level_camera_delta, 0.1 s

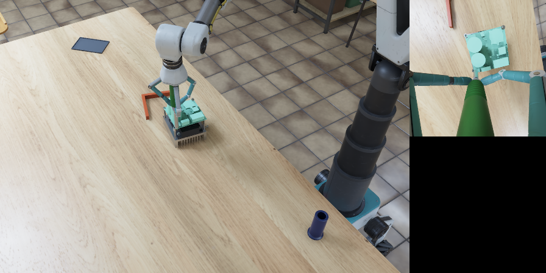R -80 977 1059, 3 100 5, 95 -1 -32, 21, tips 0 -19 165, 13 6 165, -17 7 166. Base. Camera 1141, 1 72 69, 100 -1 0

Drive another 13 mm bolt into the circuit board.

R500499501500500500485t500517491i484490486m520485485 B500500500
